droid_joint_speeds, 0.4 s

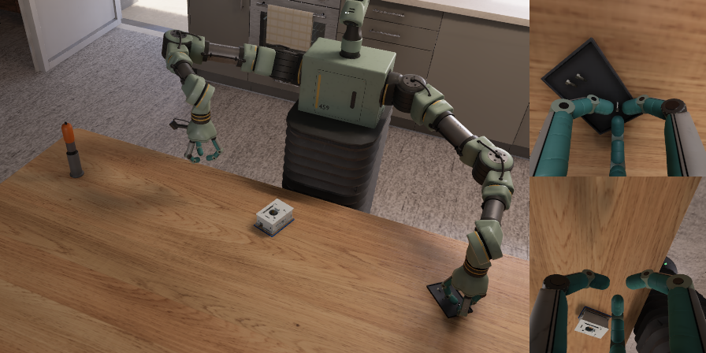R joints 117 67 -118 119 -113 100 38, 402 -350 139, 0 0 -100, -95 32 0, 26, tips 0 -21 132, 18 10 132, -18 10 132. L joints 77 55 -87 59 -122 95 101, 544 513 4, 0 0 -100, -59 81 0, 15, tips 0 16 132, 13 -8 133, -14 -8 132. Torso joints 278. Base. Camera 1629 330 1158, -74 -28 -61, -38 92 4

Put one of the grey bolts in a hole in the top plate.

[0.00, 0.00, 0.00, 0.00, 0.00, 0.00, 0.00, 0.82, 0.000, 0.000, 0.000, 0.000, 0.000, 0.000, 0.000, 0.000, 0.000, -0.01, 0.00, 0.00, 0.02, 0.00, 0.00, 0.01, 0.96, 0.000, -0.014, -0.001, -0.011, 0.008, -0.001, 0.011, 0.006, -0.001, 0.000, 0.000, 0.000, 0.000]
